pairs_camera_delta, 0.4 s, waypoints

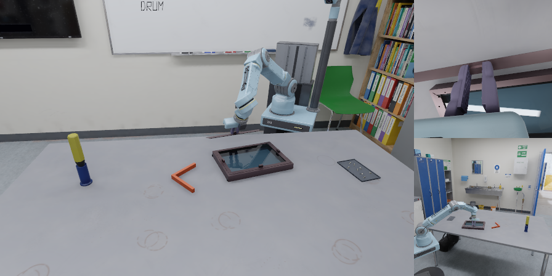R 146 -35 1237, -13 61 78, 95 -14 27, 16. Base. Camera 1414, 0 -88 -48

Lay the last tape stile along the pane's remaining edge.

position x=+0 y=+1 z=+0 rotation rx=+0.1 ry=+0.7 rz=+0.1 grip=-16 | base forward=-20 left=+31 turn_left=+0.0
